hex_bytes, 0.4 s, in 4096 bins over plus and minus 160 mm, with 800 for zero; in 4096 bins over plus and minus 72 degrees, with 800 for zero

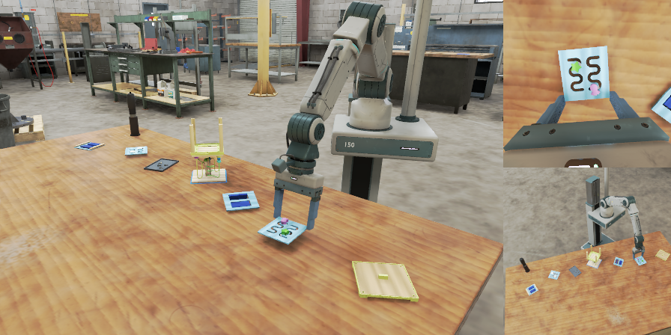R 102 438 810, -11 99 -13, -79 0 61, 85. Base. Camera 1231, 0 35 94, 100 0 0

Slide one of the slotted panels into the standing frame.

8A98124077D77B879D41A800800800
